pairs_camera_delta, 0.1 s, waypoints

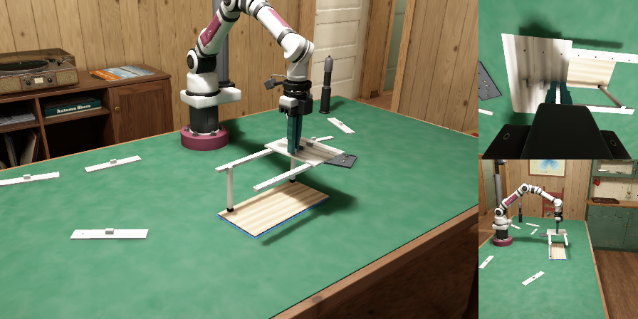R 139 -31 1091, 0 91 41, -74 27 -61, 7. Camera 570, 0 -91 -41

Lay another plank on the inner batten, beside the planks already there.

position x=+0 y=+3 z=+1 rotation rx=-0.2 ry=-0.4 rz=+0.2 grip=+13
